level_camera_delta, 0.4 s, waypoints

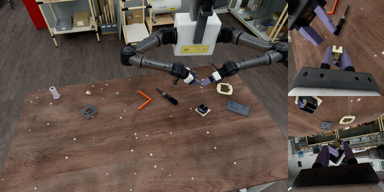R 323 845 870, 79 61 8, -9 -1 100, 41. L 383 865 871, -77 64 -4, 44 57 70, 24. Base. Camera 1824, -2 75 66, 100 2 0

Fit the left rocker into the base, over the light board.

R492501485446488487500 L500503480555494508476 B500500500
